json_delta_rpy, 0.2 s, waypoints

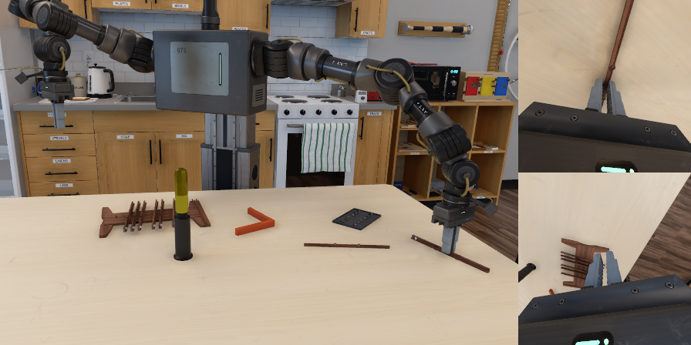R 474 -271 287, 1 0 -100, -43 -90 0, 8. L 278 807 18, 0 0 -100, 79 -61 0, 10. Base. Camera 1432 709 503, -90 -34 -27, -36 93 2

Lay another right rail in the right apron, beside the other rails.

{"left": {"position": {"x": 0.3, "y": 0.1, "z": -3.3}}, "base": {"forward": -0.2, "left": 0.0, "turn_left": 0.0}}
